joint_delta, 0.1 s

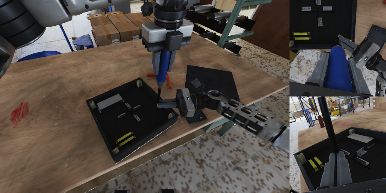R joints 33 44 -54 88 -37 56 -99, 422 -68 880, 0 99 -11, 100 0 0, 2. L joints 102 2 -84 78 -79 99 -83, 423 -58 1052, 0 0 -100, 34 -94 0, 31. Torso joints 396. Base. Head -1 48. Camera 119 -1 1267, 67 -1 -75, -1 -100 0

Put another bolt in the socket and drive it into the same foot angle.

R498498503498504503496515 L500501500502498499501469 B500500500
